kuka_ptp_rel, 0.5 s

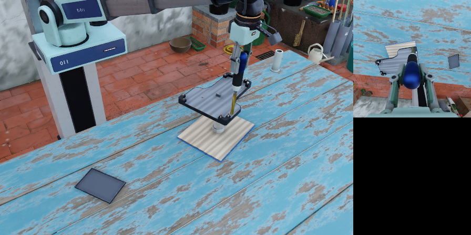R joints -21 107 185 185 0 -108 11, 786 288 406, -3 0 -100, 19 -98 0, 34. Torso joints 665. Base. Camera 1347 -303 878, -64 42 -65, 55 83 0

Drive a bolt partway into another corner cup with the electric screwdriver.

PTP_REL {A1 -0.35, A2 -0.17, A3 -6.0, A4 -6.0, A5 0.01, A6 0.16, A7 0.35}
GRIP(0.1)
